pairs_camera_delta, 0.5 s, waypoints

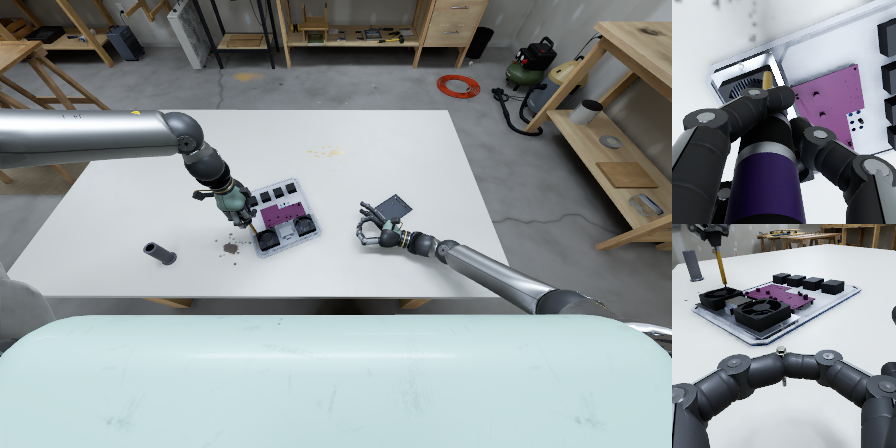R 74 6 774, -94 -28 20, 34 -81 47, 0, tips 0 -8 129, 23 78 145, 0 5 131, -23 78 145. L -281 -32 704, 4 44 90, 0 -90 44, 24, tips 0 10 144, 23 -2 147, 0 -31 146, -23 10 140. Base. Head 0 60. Camera 743, 0 -50 -87

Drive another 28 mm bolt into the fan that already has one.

R: position x=+0 y=-1 z=-1 grip=+1 thumb thumb_x=+0 thumb_y=+5 thumb_z=-4 index index_x=+0 index_y=+0 index_z=+0 middle middle_x=+0 middle_y=-5 middle_z=-2 ring ring_x=+0 ring_y=+1 ring_z=+0 | L: position x=-1 y=+2 z=+2 rotation rx=+0.0 ry=+0.1 rz=-0.1 grip=-15 thumb thumb_x=+0 thumb_y=-23 thumb_z=-13 index index_x=+0 index_y=+10 index_z=-6 middle middle_x=+0 middle_y=+22 middle_z=-4 ring ring_x=+0 ring_y=-1 ring_z=+1 | base forward=+0 left=+0 turn_left=+0.0
